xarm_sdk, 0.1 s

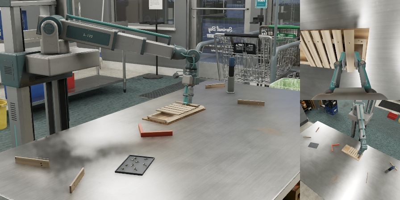R 614 354 43, -1 -17 -99, 5 98 -17, 23. Base. Camera 1687 -1411 578, -58 78 -25, 81 59 -1
arm.set_servo_cartesian([614.3, 354.4, 42.5, -170.4, -0.2, 176.8])
arm.set_gripper_position(206)
base.move(0.0, 0.0, 0.0)

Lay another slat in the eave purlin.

arm.set_servo_cartesian([614.8, 355.3, 37.5, -170.4, -0.2, 176.8])
arm.set_gripper_position(172)
